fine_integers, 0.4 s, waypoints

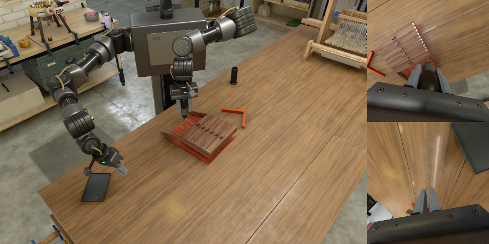R 621 -279 111, 2 47 -88, -61 -70 -38, 8. L 448 8 251, 0 0 -100, 0 -100 0, 35. Base. Camera 1377 -139 1008, -74 11 -66, 17 98 -3
62135,-27884,11074,-25265,8620,1897,796,44781,779,25083,-31385,-2,16,3462,0,0,0

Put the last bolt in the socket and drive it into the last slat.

64313,-34598,10692,-23936,17606,1545,898,44760,785,25150,-31436,159,119,2464,7,-2,6
